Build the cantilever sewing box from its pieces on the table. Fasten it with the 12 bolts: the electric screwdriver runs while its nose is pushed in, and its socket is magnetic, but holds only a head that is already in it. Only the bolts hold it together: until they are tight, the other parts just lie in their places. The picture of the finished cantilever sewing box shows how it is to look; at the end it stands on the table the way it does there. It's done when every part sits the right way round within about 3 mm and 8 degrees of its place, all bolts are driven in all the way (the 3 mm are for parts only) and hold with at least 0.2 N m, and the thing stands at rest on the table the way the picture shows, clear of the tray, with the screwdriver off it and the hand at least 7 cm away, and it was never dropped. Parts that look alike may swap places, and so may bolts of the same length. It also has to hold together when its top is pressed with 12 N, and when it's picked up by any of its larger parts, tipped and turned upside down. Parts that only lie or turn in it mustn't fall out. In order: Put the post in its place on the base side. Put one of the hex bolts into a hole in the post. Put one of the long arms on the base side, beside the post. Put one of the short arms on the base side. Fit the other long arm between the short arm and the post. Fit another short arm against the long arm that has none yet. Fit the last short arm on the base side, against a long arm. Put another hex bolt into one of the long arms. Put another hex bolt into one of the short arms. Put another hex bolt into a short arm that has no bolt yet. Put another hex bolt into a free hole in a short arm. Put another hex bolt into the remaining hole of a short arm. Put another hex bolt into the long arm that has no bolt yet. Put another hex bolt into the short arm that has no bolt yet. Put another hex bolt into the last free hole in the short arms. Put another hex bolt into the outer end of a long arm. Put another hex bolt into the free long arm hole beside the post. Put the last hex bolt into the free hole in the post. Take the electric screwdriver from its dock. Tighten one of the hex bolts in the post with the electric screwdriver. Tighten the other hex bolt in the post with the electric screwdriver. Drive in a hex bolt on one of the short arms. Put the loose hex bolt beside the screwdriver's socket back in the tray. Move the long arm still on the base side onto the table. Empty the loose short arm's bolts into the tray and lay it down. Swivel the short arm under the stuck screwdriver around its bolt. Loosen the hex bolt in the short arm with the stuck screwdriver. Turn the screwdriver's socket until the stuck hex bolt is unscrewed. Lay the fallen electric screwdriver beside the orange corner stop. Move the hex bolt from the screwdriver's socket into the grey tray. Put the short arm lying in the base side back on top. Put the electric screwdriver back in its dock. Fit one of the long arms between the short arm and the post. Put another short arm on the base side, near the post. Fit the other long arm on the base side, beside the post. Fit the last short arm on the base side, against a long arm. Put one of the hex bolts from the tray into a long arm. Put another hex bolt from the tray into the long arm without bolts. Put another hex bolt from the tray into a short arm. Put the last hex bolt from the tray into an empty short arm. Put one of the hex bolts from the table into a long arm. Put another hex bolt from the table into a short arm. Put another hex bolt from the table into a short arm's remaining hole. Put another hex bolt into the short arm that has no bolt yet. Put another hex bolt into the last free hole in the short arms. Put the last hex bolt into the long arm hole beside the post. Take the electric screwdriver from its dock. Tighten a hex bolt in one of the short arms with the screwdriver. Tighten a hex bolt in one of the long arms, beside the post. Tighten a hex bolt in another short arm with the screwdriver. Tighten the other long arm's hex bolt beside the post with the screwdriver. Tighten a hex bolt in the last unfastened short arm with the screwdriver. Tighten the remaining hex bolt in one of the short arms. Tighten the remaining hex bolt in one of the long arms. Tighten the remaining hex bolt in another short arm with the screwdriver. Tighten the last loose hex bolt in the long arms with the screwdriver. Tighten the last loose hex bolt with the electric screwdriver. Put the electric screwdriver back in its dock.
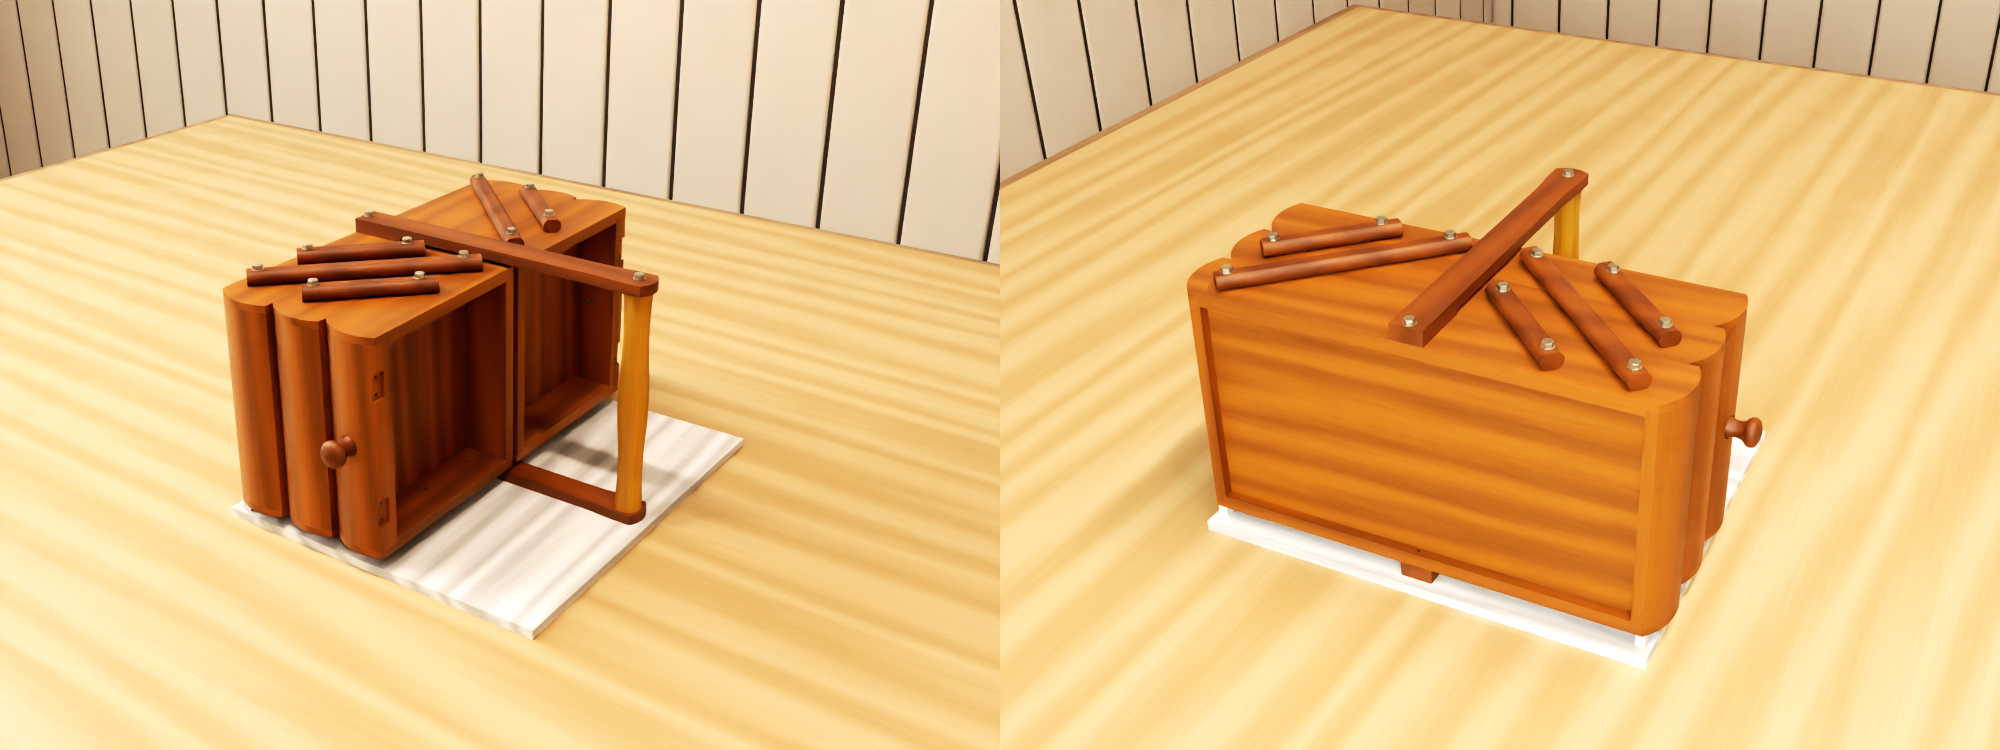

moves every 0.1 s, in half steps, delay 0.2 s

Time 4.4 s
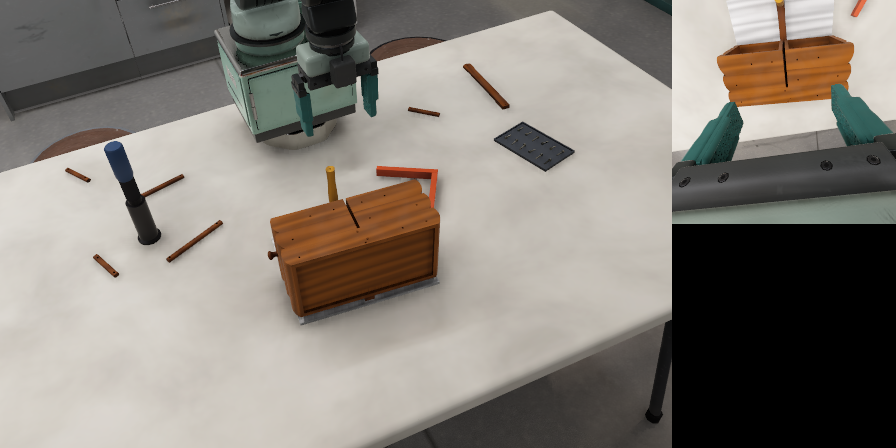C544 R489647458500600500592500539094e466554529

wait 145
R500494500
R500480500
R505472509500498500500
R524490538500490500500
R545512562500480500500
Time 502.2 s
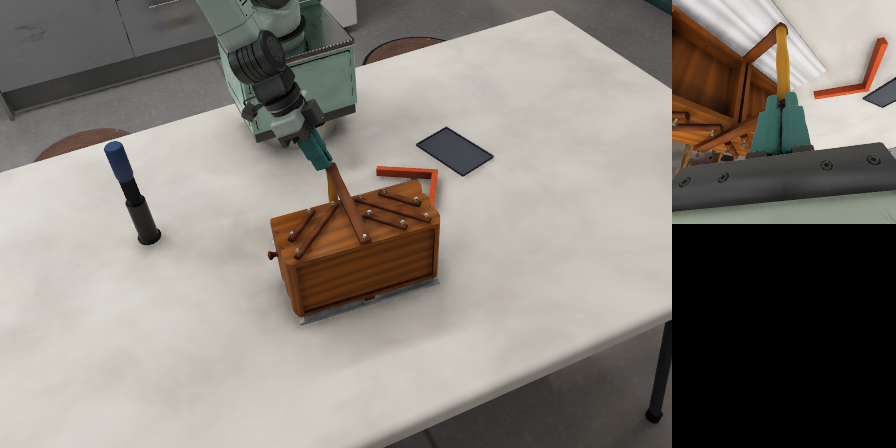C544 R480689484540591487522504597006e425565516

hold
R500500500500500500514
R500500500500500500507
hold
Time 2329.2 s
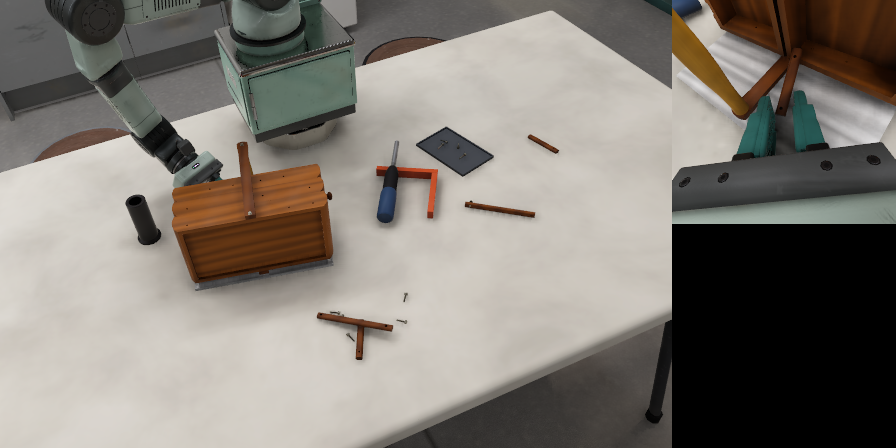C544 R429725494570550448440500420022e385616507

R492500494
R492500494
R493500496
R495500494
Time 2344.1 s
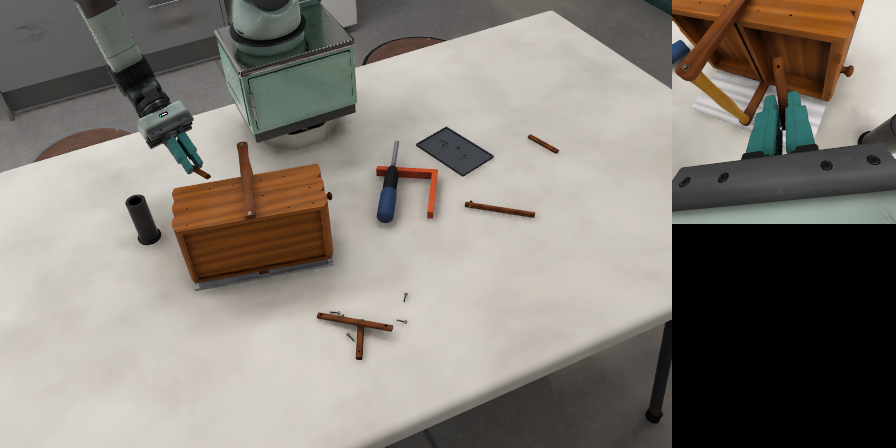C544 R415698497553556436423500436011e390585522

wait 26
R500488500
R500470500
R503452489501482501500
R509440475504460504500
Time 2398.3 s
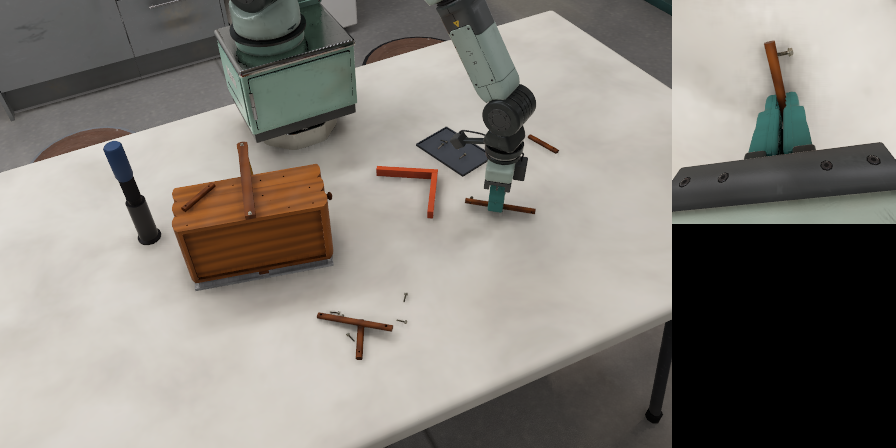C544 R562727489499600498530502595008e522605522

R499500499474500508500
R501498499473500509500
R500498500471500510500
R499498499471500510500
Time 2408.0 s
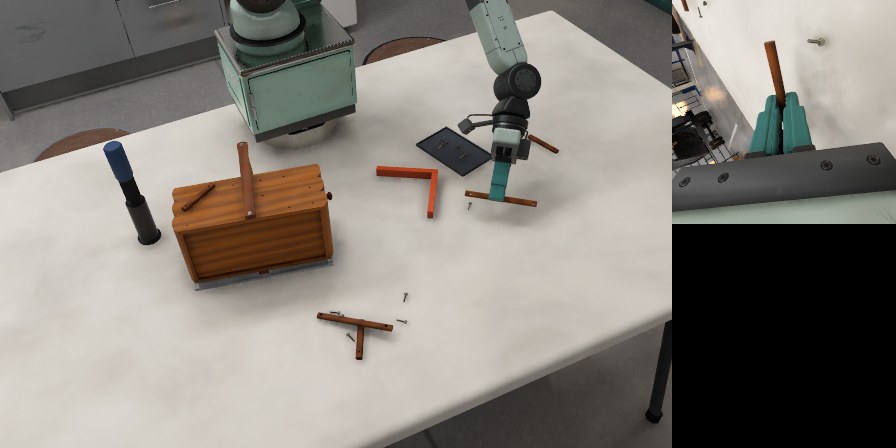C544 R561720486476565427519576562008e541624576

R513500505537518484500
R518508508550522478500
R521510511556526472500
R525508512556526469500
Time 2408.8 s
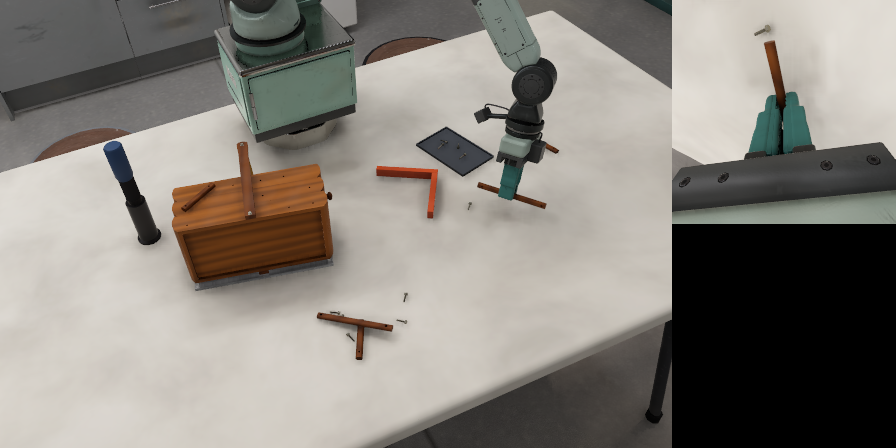C544 R568720489490598485556518581008e528604531

R532502508548526455500
R531500507544526453500
R530500505541526453500
R530502502535524456500
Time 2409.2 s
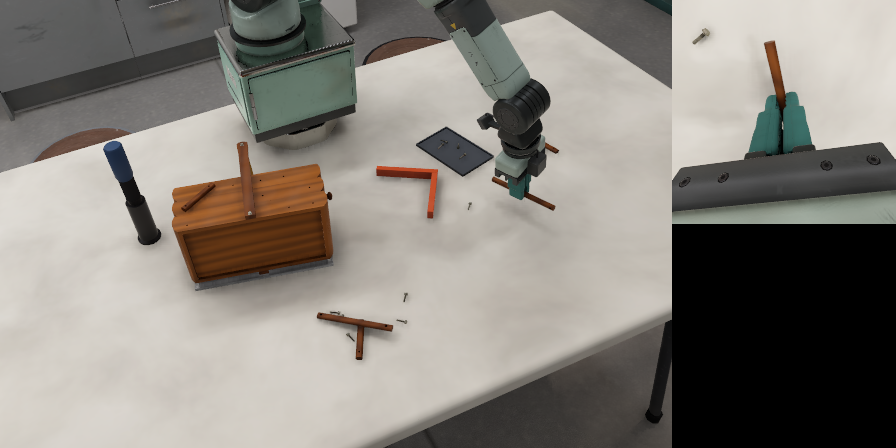C544 R575721491522595520569470566008e511607507

R523506501528520463500
R514512500519514474500
R507520502510508485500
R504520502
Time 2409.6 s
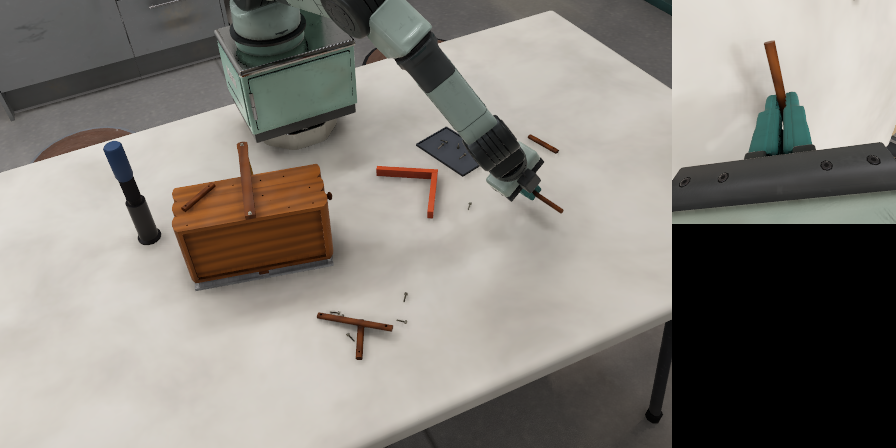C544 R581721492552577535564437543008e496619492

R500512500
hold
hold
hold
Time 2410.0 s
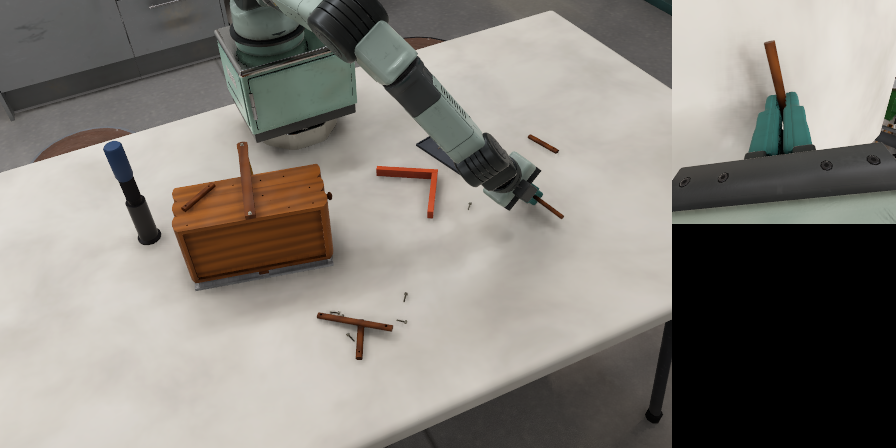C544 R581724492557574536562433540008e495622490

hold
R501502501
R501504501
R500506500
R499506499
R500506500
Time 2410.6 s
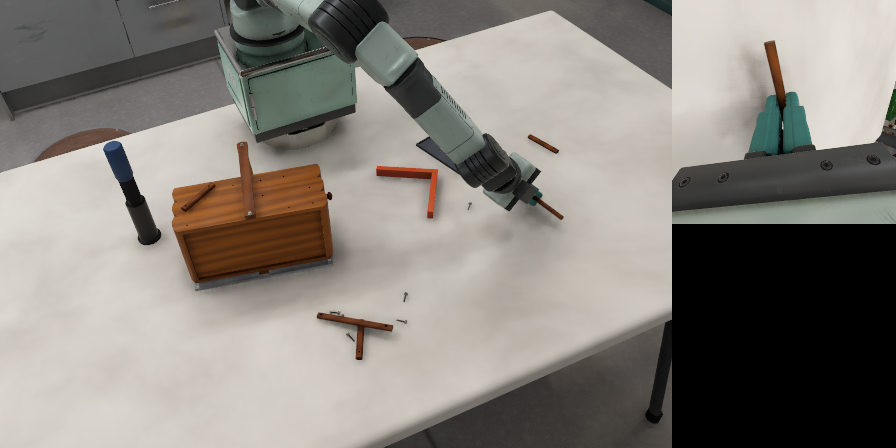C544 R582725492557574536562433540008e495623491

R500508500
R500508500
R500506500
R500506500
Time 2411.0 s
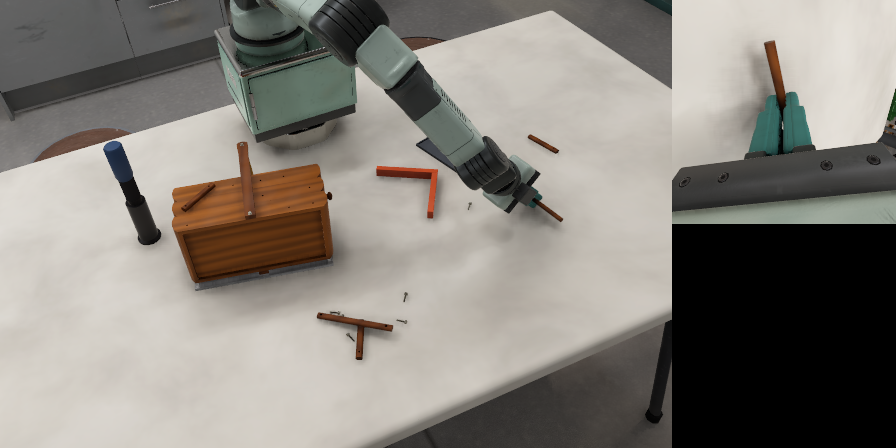C544 R582726492557574536562433540008e495624490

R500506500
R500506500
R500506500
R500500500
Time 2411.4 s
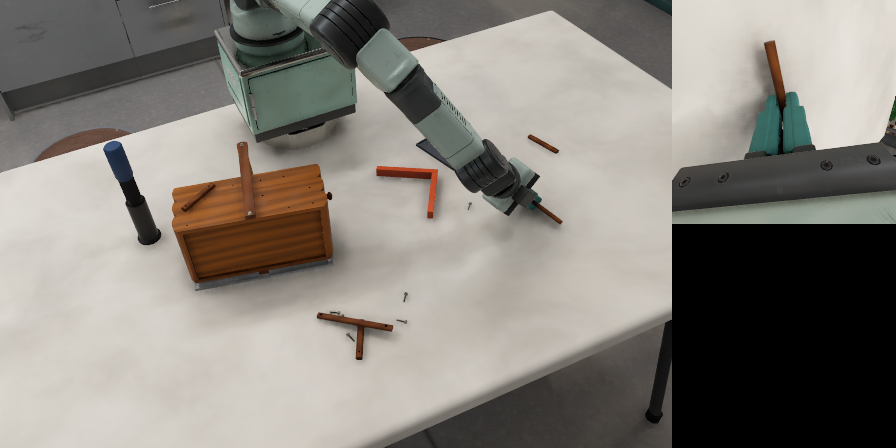C544 R581728492557574536562433540008e495625490

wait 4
R500500500500500500514
R500500500500500500505
hold
hold
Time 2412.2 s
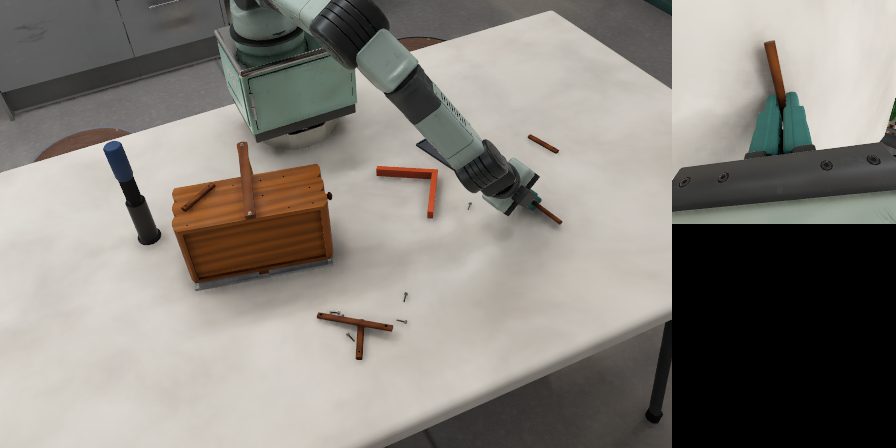C544 R582727492557574536562433540009e495625490

hold
R499502499
R497500497
R494496497
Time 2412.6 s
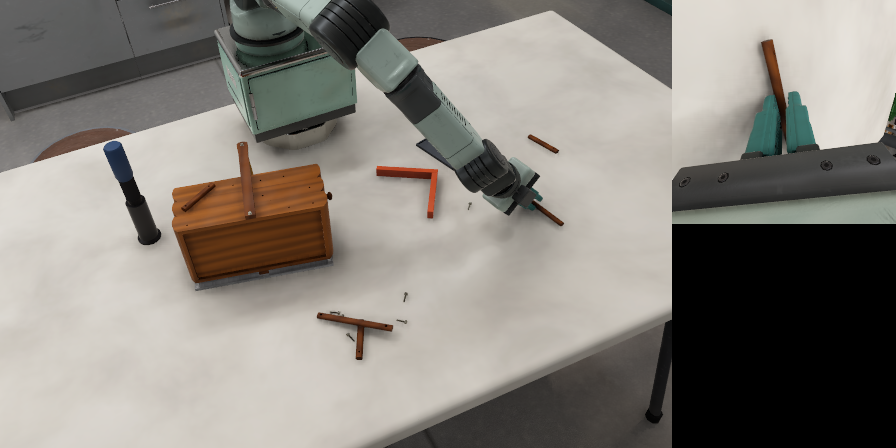C544 R582727492557574536562432540012e495625490

R494492497
R496492498
R494492497
R493492496
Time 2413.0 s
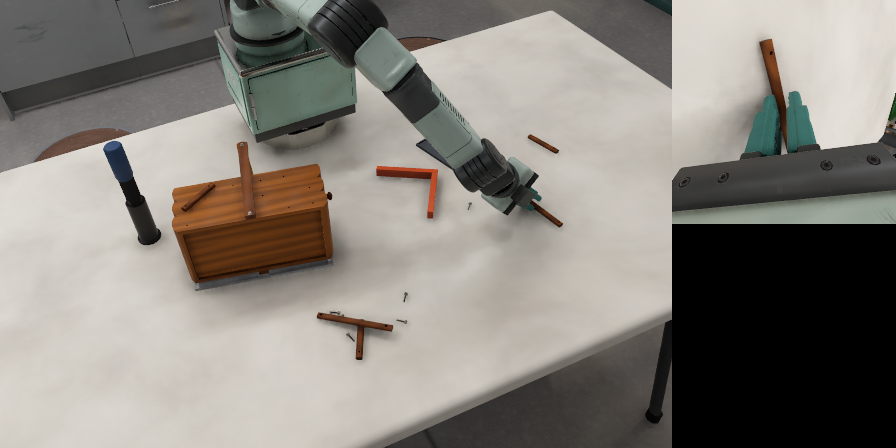C544 R581726491557574536562433540013e494624490

R496492496
R497484497
R497472497
R499460499
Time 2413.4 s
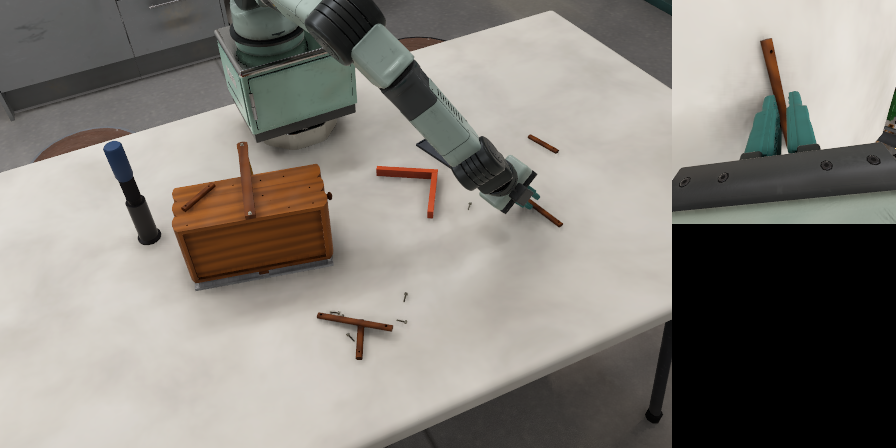C544 R580724491557574536562433540013e493622490

R499454501
R500460500
R501470501
R501482501
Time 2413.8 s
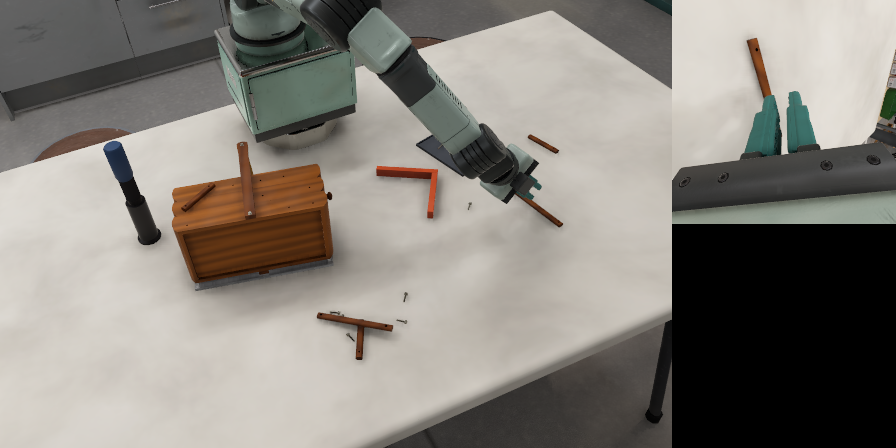C544 R579715490557574536562433540013e492614491

hold
hold
R500500500
hold
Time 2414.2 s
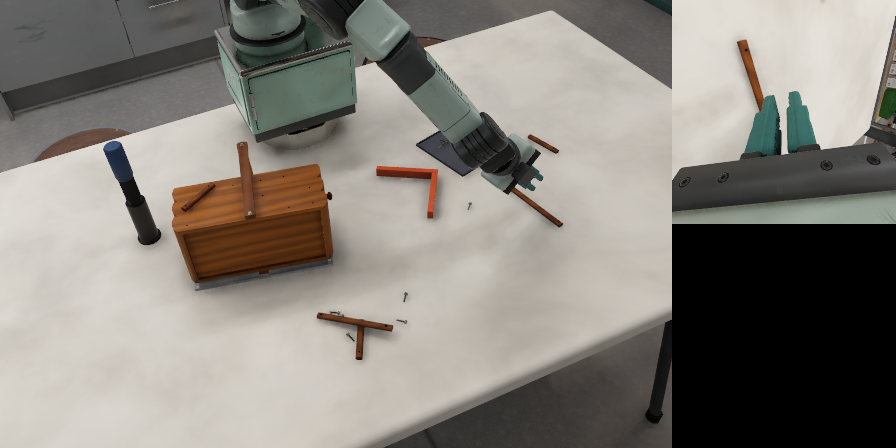C544 R579712490557574536562433540013e492612491

Re493506496
hold
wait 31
R500488500
R500474500
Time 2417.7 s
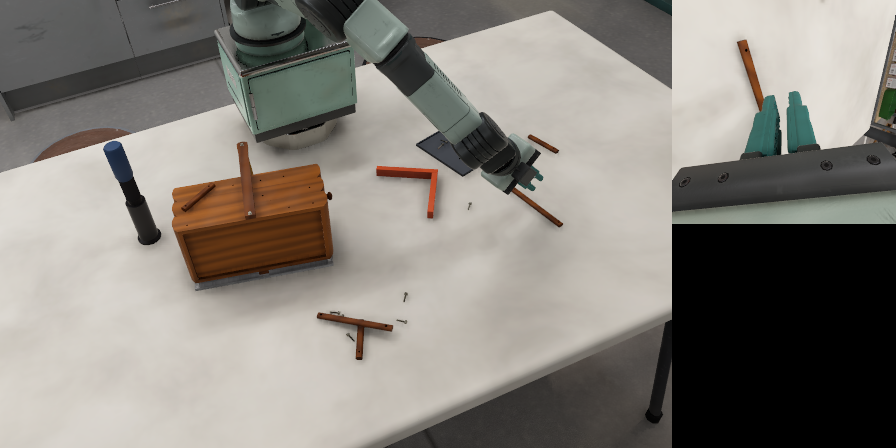C544 R579712490557574536562433540013e491613491

R500478503493500512500
R501490507483500529533
R505502511475502540500
R504514510469502548500
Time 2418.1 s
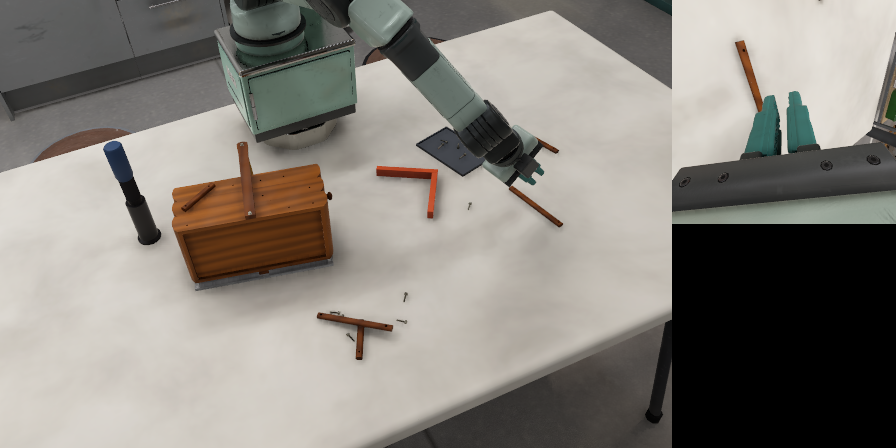C544 R579709491549581532569442544018e497605497

R502516511470502550500
R502514511472502546500
R503512509475502540500
R501512507479500533500
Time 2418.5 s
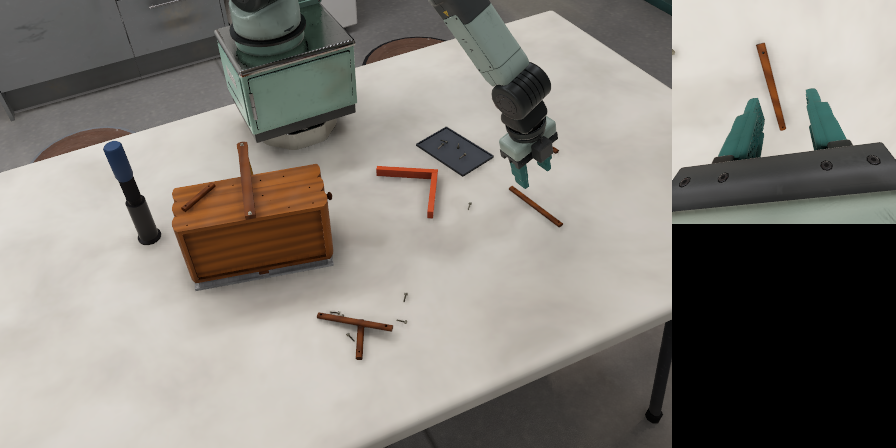C544 R580712494518598511583479551046e518600520

R501516504485500522500
R503518503
R500514500497500503500
R500506500499500501500
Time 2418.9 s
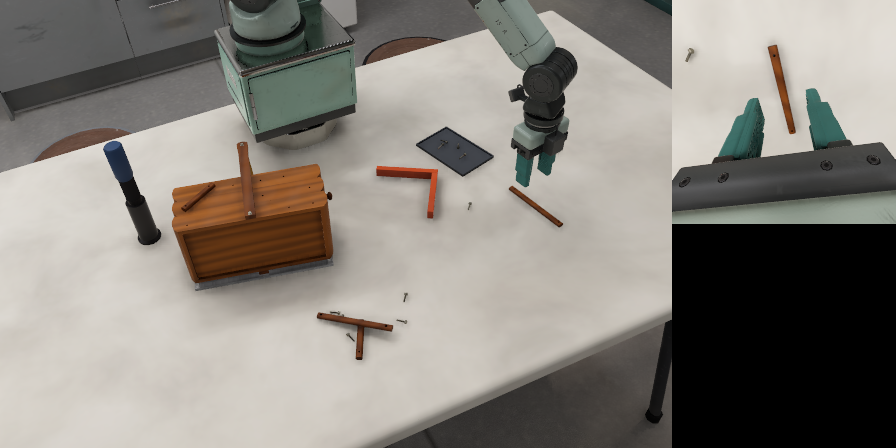C544 R580715495501600501585499552046e527605530

hold
hold
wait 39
R500504497500500500479
R503516492
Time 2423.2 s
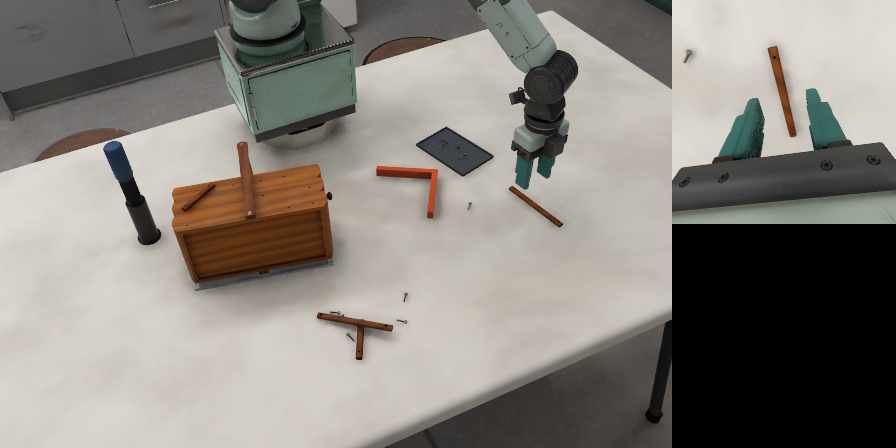C544 R580716495500600500585500552046e528605530

R506528486500498500500
R508540479
R508546479500498500500
R506542486
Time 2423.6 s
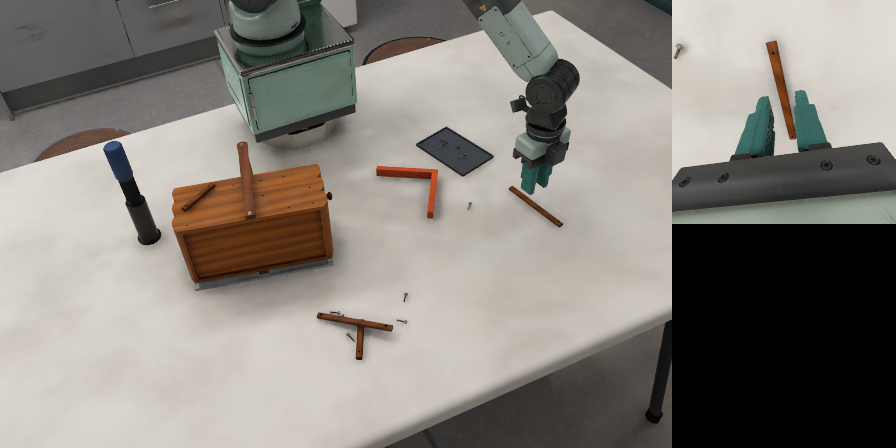C544 R581720493500600500585500553025e528609529

R504532493500498500500
R503522497
R500516500
R500510500
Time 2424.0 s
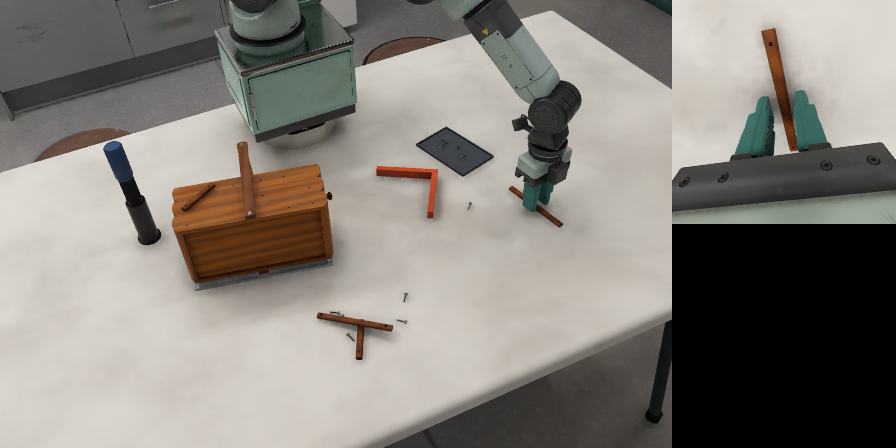C544 R582729490500600500584500554025e529620526

R500506500500500500494
hold
hold
hold
